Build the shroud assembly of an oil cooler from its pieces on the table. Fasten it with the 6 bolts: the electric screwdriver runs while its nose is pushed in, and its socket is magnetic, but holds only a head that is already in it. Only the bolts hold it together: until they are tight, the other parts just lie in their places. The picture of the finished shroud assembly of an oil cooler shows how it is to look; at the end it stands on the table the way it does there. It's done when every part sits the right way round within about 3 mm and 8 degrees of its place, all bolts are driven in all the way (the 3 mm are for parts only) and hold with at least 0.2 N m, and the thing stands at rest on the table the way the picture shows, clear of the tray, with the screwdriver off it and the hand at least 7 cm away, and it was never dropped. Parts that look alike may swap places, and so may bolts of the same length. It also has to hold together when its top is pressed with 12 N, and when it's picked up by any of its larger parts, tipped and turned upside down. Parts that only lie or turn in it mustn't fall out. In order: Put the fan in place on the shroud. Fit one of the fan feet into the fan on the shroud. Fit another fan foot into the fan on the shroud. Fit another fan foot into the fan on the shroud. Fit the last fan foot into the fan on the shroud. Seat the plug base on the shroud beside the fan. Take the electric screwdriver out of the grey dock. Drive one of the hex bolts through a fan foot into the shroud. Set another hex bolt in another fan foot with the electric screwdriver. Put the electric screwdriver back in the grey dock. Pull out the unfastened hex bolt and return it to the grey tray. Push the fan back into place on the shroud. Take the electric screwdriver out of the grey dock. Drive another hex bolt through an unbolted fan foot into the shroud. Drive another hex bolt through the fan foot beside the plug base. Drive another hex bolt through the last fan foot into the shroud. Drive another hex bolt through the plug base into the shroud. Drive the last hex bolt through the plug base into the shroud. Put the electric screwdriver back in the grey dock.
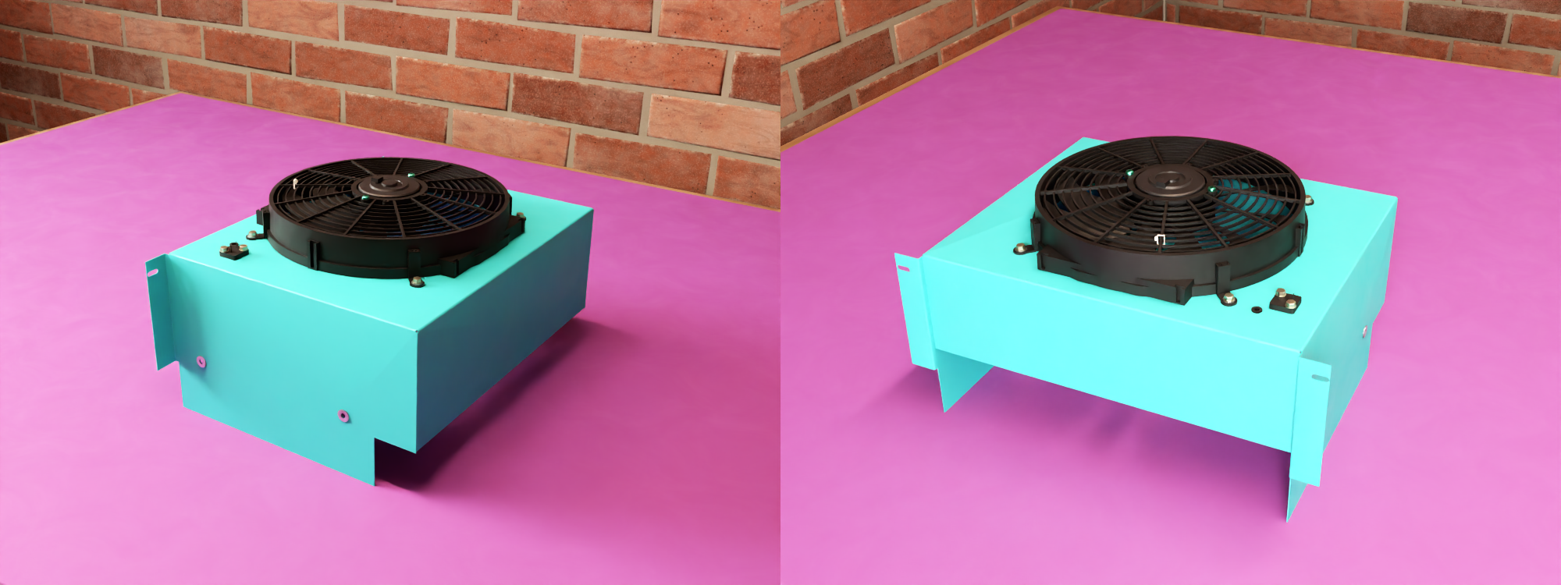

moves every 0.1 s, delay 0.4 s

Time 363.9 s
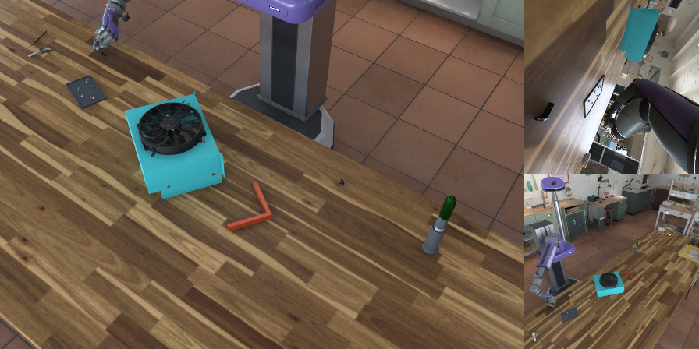C550 R348815665429548448560501420000t516543618i517556621m506533576r492528568l484531558e389779711

R496511519505481496500r499502507
R495511516505481496500m499502507r499501503l499501503
R495510511505484496500r500501503l500501502
R495508507504487497500r500501502l500501502
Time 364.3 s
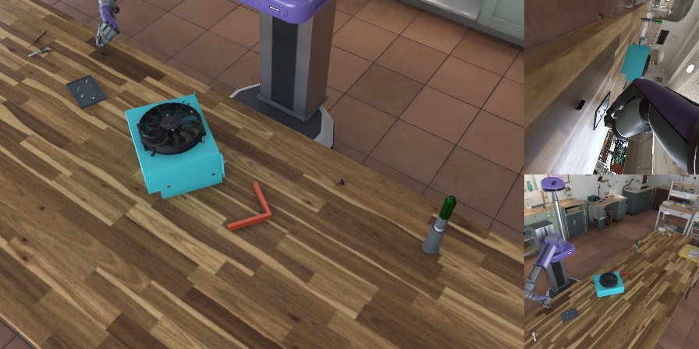C550 R348820675448555435579502439000t515538621i516560622m507534580r492529573l483531565e375781721

R497504502502492499500m500501501l500501502
Rl500500503
Rl500500502
hold
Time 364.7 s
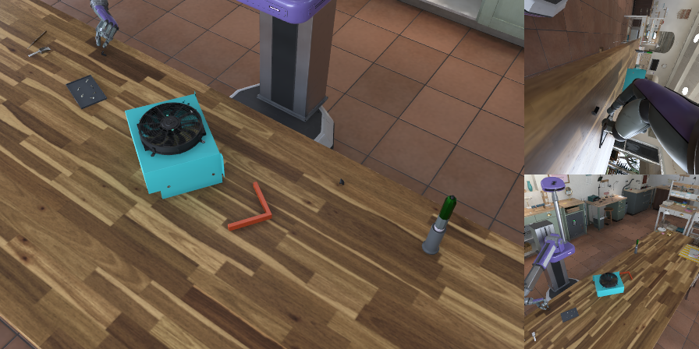C550 R348825681467562429591500458000t515535622i516561622m506536587r492531577l482532568e362784723

hold
hold
hold
hold
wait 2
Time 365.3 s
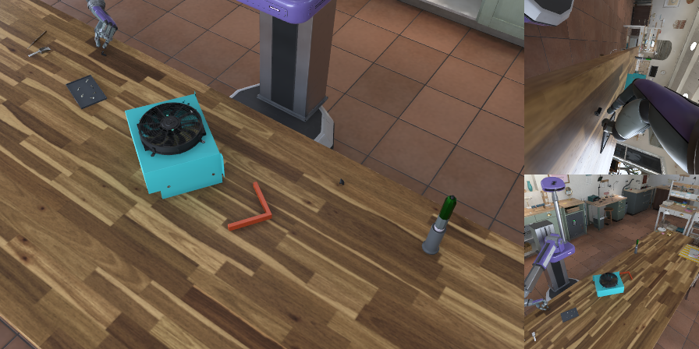C550 R347826680469562428592500461000t515535622i516561622m506536587r491531578l482532570e360784723

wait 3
R501501500
R501508498500500499500
R501513497
R500511495
R498505494
R497501493
R497500493
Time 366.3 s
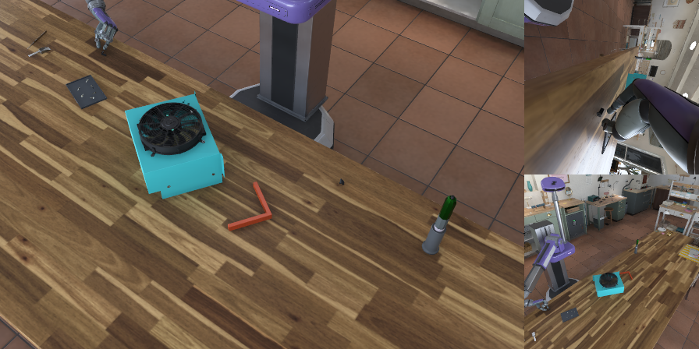C550 R348829680470562428592499461000t515535622i516561622m506536587r491531578l482532570e360787722

R498500493
R498500494
R498499494
hold
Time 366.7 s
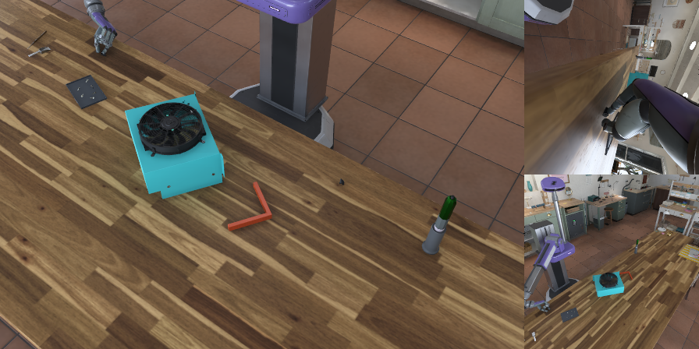C550 R346830677470562428592499461000t515535622i516561622m506536587r491531578l482532570e359788720

R500498498
R500496501
R498496503
R496496504
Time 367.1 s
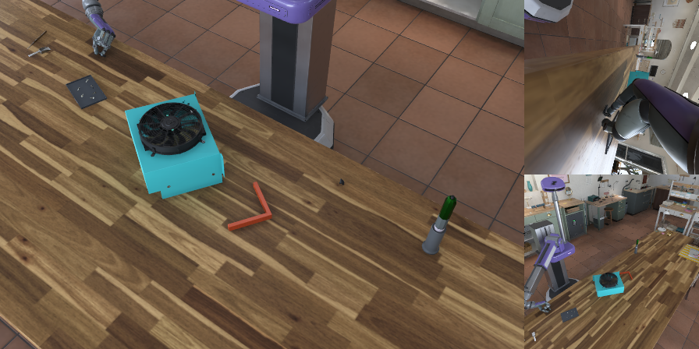C550 R345830675470562428592500461000t515535622i516561622m506536587r491531578l482532570e358788718

R494498504
R493500503
R494502503
R494502503
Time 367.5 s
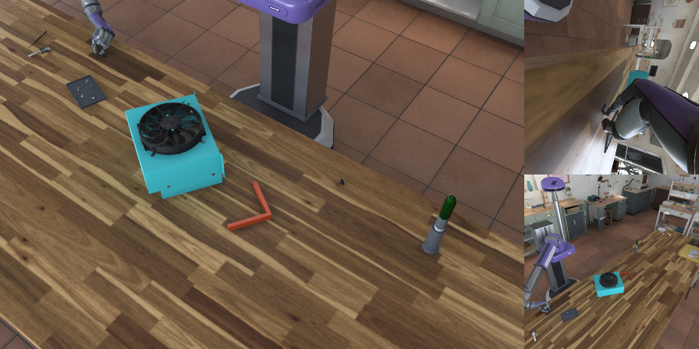C550 R345829676470562428592499461000t515535622i516561622m506536587r491531578l482532570e357787719

R494501503
R495499502
R498493501
R501488500
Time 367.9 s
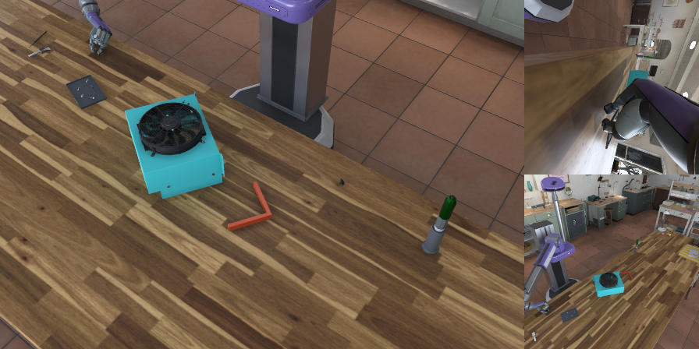C550 R342830677470562428592499461000t515535622i516561622m506536587r491531578l482532570e354788720

R506489498
R511492495
R515495494
R515497494
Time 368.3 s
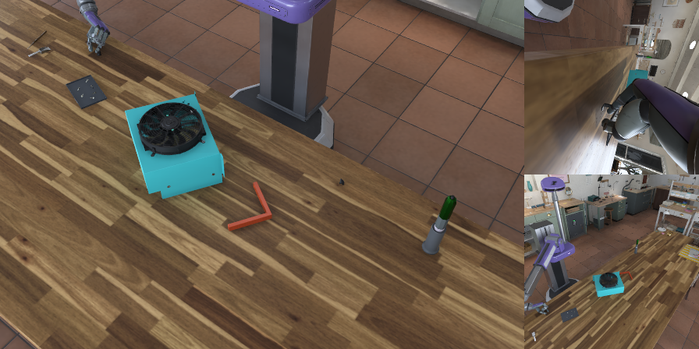C550 R340828678470562428592500461000t515535622i516561622m506536587r491531578l482532570e353786721

R509499496
hold
hold
hold
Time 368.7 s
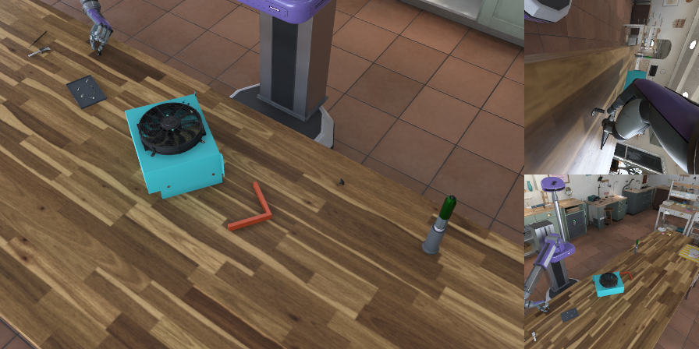C550 R346825676470563428592500461000t515535622i516561622m506536587r491531578l482532570e358784719

R501499500
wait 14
R500500500500502500500
R500500500501505499500
R500500500502508499500
R500499501502509499500
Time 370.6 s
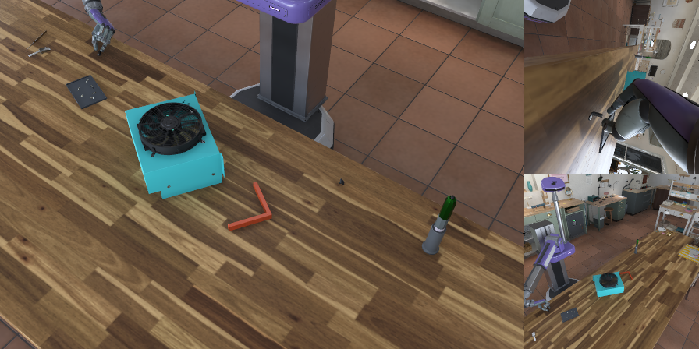C550 R346825675470562428592500461000t515535622i516561622m506536587r491531578l482532570e359784719

R500501501502508499500
R500504500501505499500
R501506500
R500506500
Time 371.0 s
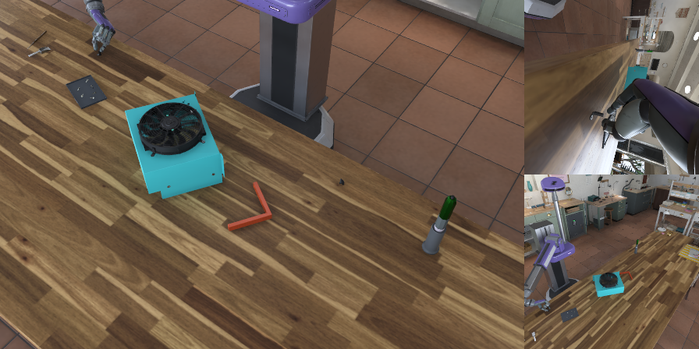C550 R346826676464564432588499452000t515535622i516561622m506536587r491531578l482532570e362783719

R500504500
hold
hold
R501499500
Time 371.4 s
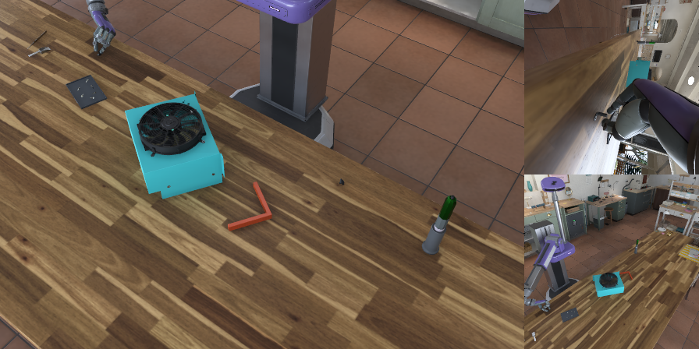C550 R346828676462565435586499448000t515535622i516561622m506536587r491531578l482532570e364785719

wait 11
Rt500503500i501496499
Rt500505500i501495499
Ri501497499
Rt500504500i500499500
Rt500504500i500499500
Rt500504500i499505501
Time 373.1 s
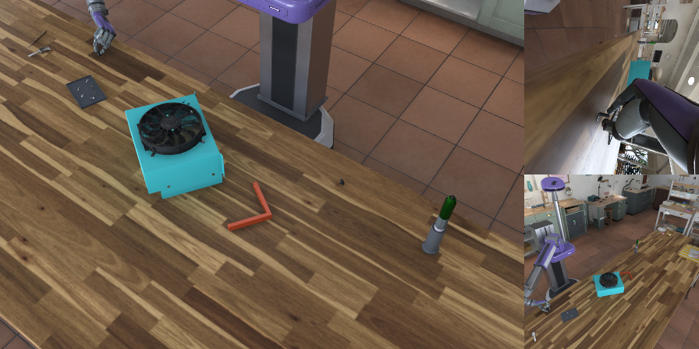C550 R346829676462565435586499448000t515536622i516559622m506536587r491531578l482532570e364785719

Rt500505500i500502501
Ri500498499
Ri500495499
Ri500497500
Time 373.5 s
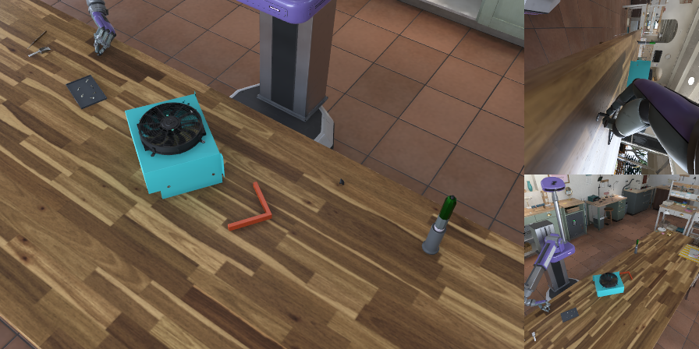C550 R346829676462565435586499448000t515540622i517557621m506537587r491531578l482532570e364785719

Rt500505498i500502501
Rt500510496i500498500m500498496r500499496l501500498
Rl501499496
Rt500510497i501494499m500498496r500499496
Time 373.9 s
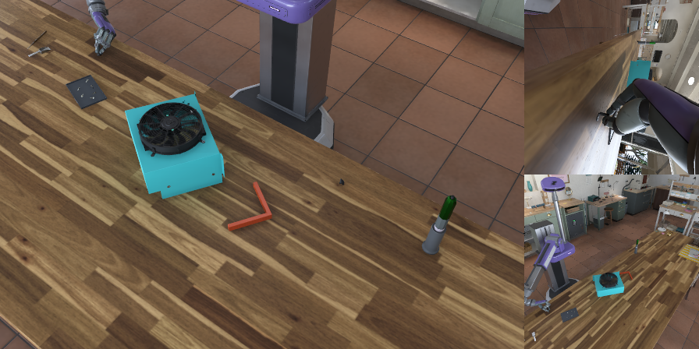C550 R346829676462565435586499448000t516540623i516557621m506537587r491531578l482532570e364785719

Rt500509497m501498496r500499496l501499496
Rm501498496r500499496l501499496
Rr500499496
Rm500498496r500499496l501500497
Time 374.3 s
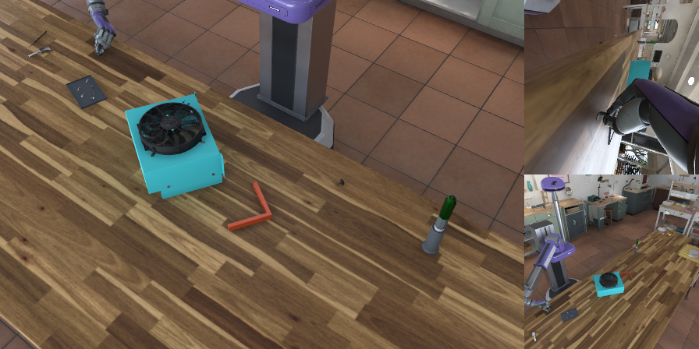C550 R346829676462565435586499448000t516542622i516558621m506537586r492531575l482531567e364785719

Rr500499496
Rm500498496r500500496
Rm500498496
Rm500498496r500500497
Rm501498496
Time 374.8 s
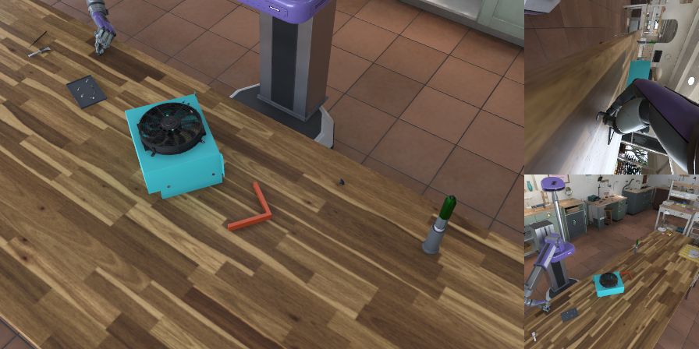C550 R346829676462565435586499448000t516542623i517557621m506537584r492529569l483530561e364785719

R501497500m501498496
R501493500m501499496
R500489500t499509497
R500487500m500499496
R500489499m500499496
hold
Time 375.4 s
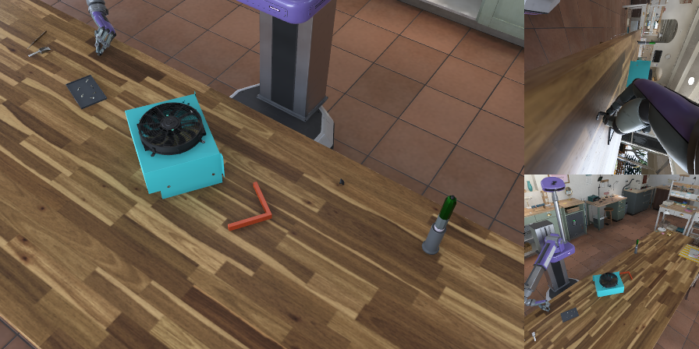C550 R346827676462565435586499448000t516542623i517557621m506536582r492529568l483531560e364784719

R501498500
hold
Rm500498497
hold
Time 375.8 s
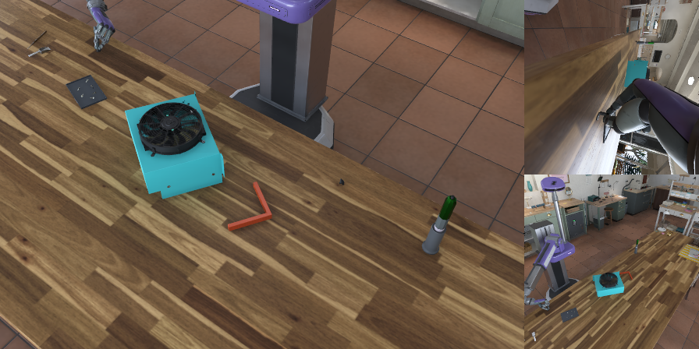C550 R345824676462565435586499448000t516543623i517557621m506537580r492529568l483531560e364781719

hold
Ri501494499m501498497
hold
hold
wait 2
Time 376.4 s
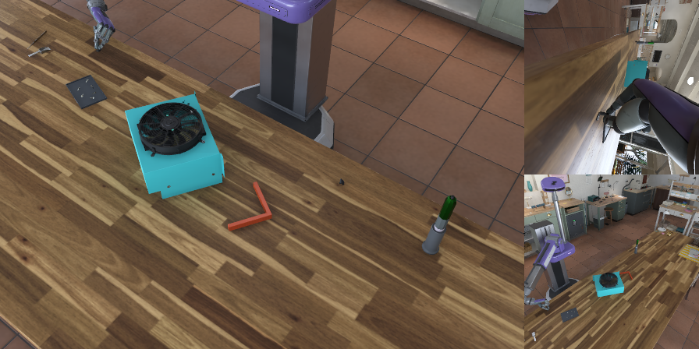C550 R346824676462565435586499448000t516543623i517557621m506536579r492529568l483531560e364781719

Rt500509497
hold
hold
hold
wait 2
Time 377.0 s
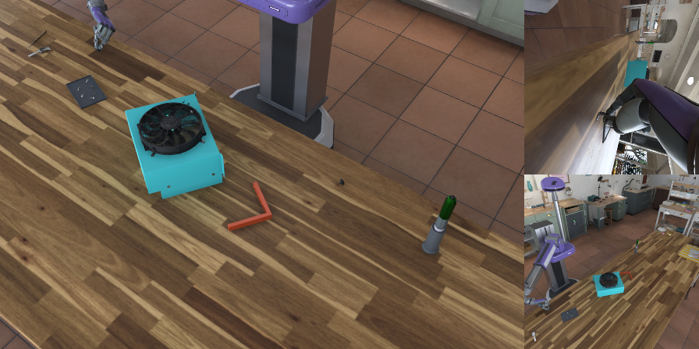C550 R346824676462565435586499448000t516542623i517557621m507535578r492529568l483531560e364781719

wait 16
R501498498500503501500
R502496495500507503500
R504493490499512504500
R506492484498516505500
R508492477498518506500
